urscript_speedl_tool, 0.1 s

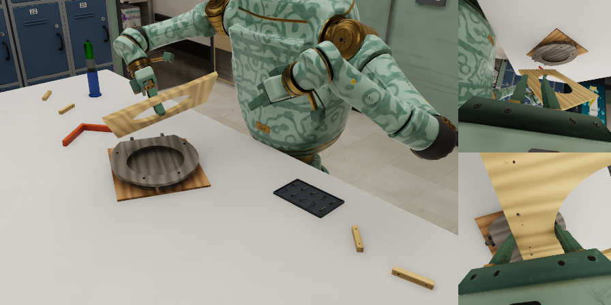R -189 506 1211, 41 80 -45, 13 -53 -84, 78. L 70 396 1008, -52 61 60, -77 -3 -64, 28. Base. Camera 1402, 0 46 89, 100 0 0

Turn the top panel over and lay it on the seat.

speedl(in_tool([-0.041, -0.073, 0.007, 0.62, -0.27, -0.10]), a=5) # right
rq_move(102) # right
speedl(in_tool([0.181, -0.046, -0.033, 0.09, 0.46, 0.46]), a=5) # left
rq_move(189) # left
set_base([0.000, 0.000, 0.00])
